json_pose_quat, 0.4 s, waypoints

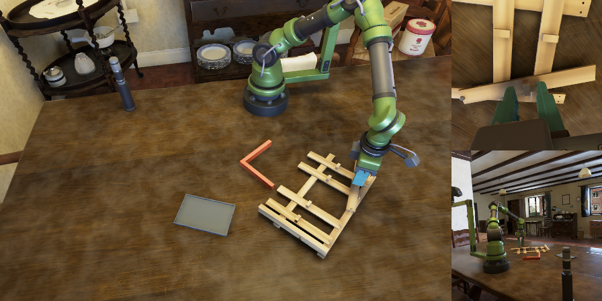R 420 166 813, -4 3 -100, -85 52 5, 26. Camera 884 -242 1508, -66 6 -74, 14 99 -4
{"arm": {"position": [0.420, 0.166, 0.813], "rotation": [0.011, 0.489, -0.872, -0.022], "gripper": 0.026}}

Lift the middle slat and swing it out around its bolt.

{"arm": {"position": [0.421, 0.167, 0.867]}}
